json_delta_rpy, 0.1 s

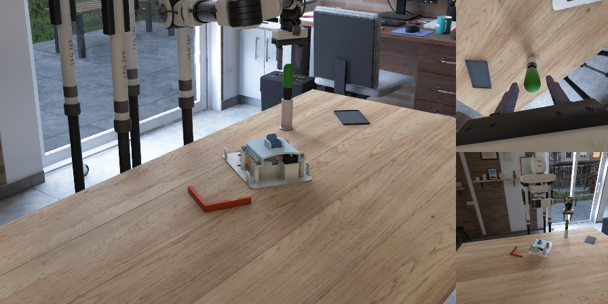R 504 246 226, 0 0 -100, -50 -87 0, 56. Base. Camera 1661 -1575 779, -57 73 -37, 79 61 0

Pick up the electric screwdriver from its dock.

{"arm": {"position": {"x": -0.1, "y": 0.1, "z": -8.4}}}
